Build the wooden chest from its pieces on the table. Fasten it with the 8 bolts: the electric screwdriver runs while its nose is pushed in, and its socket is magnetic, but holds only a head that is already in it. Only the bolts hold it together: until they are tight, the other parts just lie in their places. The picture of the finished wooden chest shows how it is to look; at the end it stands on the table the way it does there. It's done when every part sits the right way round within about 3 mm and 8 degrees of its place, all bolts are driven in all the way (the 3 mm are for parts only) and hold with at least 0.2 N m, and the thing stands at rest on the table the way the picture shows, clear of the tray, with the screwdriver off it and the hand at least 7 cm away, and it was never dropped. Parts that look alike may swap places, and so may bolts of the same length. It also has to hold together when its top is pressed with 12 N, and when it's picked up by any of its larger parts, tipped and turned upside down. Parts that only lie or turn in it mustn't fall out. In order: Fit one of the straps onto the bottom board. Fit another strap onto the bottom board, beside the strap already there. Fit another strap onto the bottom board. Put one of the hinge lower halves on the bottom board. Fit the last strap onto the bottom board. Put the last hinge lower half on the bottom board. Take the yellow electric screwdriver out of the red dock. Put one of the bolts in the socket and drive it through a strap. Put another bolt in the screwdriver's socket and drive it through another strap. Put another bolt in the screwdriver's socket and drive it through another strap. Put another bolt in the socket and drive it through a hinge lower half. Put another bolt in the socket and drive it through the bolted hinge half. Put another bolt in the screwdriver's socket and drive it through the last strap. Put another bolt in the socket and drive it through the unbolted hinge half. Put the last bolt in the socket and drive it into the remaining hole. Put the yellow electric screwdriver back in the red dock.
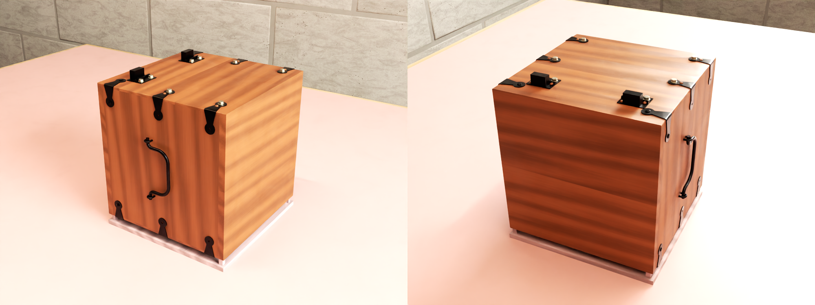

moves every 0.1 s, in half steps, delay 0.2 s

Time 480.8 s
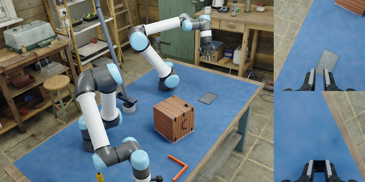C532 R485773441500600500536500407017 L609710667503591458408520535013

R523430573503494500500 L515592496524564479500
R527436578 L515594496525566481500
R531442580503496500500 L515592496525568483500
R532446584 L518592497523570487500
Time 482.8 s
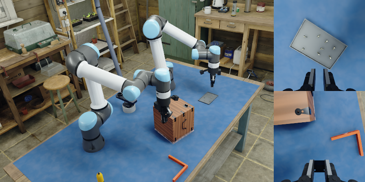C532 R518728537500600499551499414017 L618761664500600500518500598013

R533490598503496500500
R534492597502496499500
R535494599502496499500
R537494600502496499500
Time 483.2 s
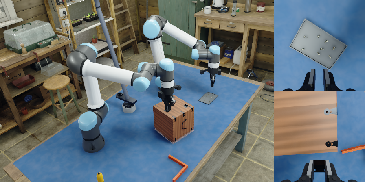C532 R526726559499600500553500415017 L618761664500600500518500598013

R537494598502494499500
R537496598
R537500598502496499500
R532508584502496499500
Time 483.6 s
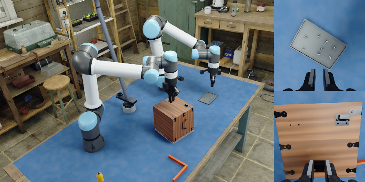C532 R533724580500600499556500417017 L618761664500600500518500598013

R524516567
R517522545503498500500
R511528524
R506526511
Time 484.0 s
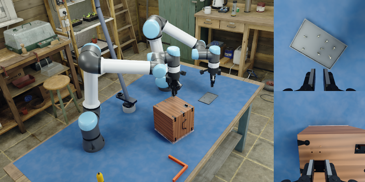C532 R539726598500600499558500419017 L618761664500600500518500598013

R502518503
R500510500
hold
hold
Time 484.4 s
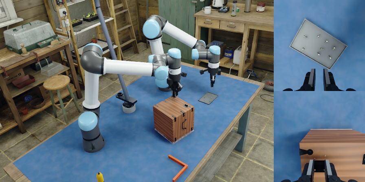C532 R540731600499600500558501419017 L618761664500600500518500598013

hold
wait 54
R500506500
R500512500
R500520500500500497500
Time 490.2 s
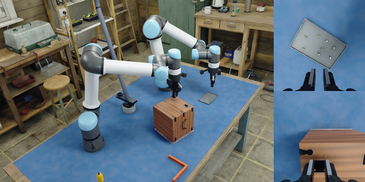C532 R540732600500600500558500419017 L618761664500600500518500598013

R500520500
R500516500
R500508500
R500504500
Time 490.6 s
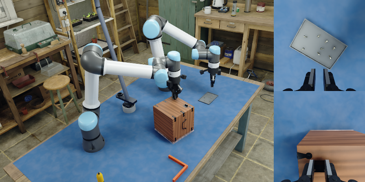C532 R540736600501600500558500419017 L618761664500600500518500598013

hold
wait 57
R500502500
R500506500
R500506500
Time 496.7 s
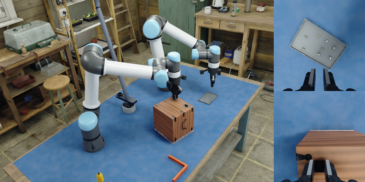C532 R540736600501600500558500419017 L618761664500600500518500598013

R500506500
hold
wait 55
R500504500500500500515
R500504500500500500511
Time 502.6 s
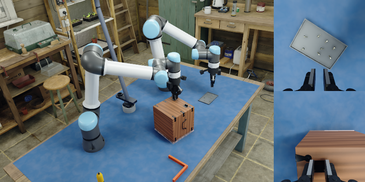C532 R540737600501600500558500419017 L618761664500600500518500598013

hold
hold
hold
hold
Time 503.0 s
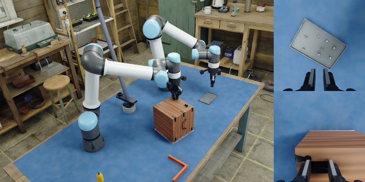C532 R540738600501600500558500419028 L618761664500600500518500598013

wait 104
R500496500
R499492498
R496482495500498500500
R493474490500496500532
R481472475500492500500
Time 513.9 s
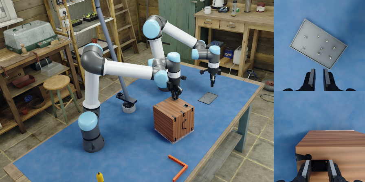C532 R540736600501600500559500419028 L618761664500600500518500598013

R467476457500484500500
R455484438500478500500
R446492426498474501500
R440496418498470501500
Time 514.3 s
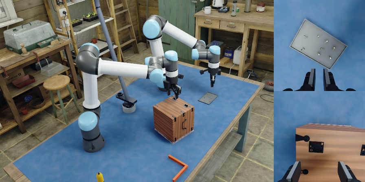C532 R535731592501600501566500425060 L618761664500600500518500598013

R437496415498470501500 L500500500
R438498416498470501500
R436498416498470501500
R436496413498470501500
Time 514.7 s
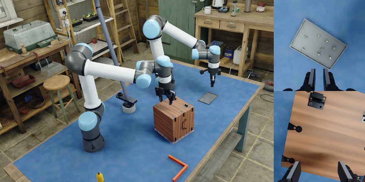C532 R522730575501600501581500441060 L618761664500600500518500598013

R436494413498470501500
R437494415498470501500
R437496415498470501500
R437498415497470502500
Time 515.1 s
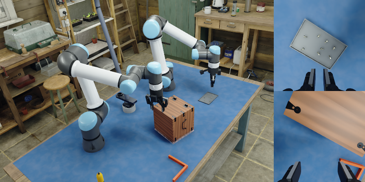C532 R508729556501600501592499461060 L618761664500600500518500598013

R438496416497470502500
R437494415498470501500
R437496415498470501500
R436498413498470501500
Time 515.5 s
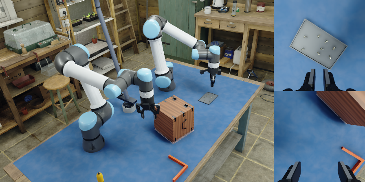C532 R494729538501600501598499483060 L618761664500600500518500598013

R439498413497470502500
R437496412497470502500
R436496413498470501500
R436496413498470501500
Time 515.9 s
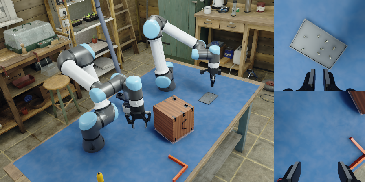C532 R481728519501600501600498505060 L618761664500600500518500598013

R437498415498470504500
R439496413498470504500
R437496412498470501500
R437496415498472501500
